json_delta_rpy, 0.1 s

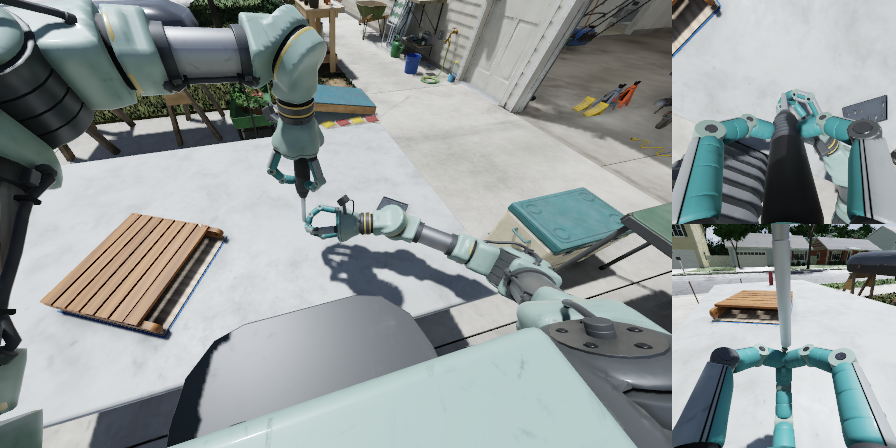R 500 -43 868, 33 93 -14, 79 -35 -50, 0, tips 0 -7 133, 6 5 133, -7 4 133. L 492 -49 1028, 8 5 -100, 85 -52 4, 27, tips 0 24 132, 17 -9 132, -20 -10 132. Base. Head -15 50. Camera 99 -23 1352, 61 -16 -77, -26 -97 0

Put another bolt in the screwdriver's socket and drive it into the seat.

{"left": {"position": {"x": 3.4, "y": 6.5, "z": 0.0}, "rotation": {"roll": -2.7, "pitch": 1.2, "yaw": 2.5}, "grip": 0.09}}
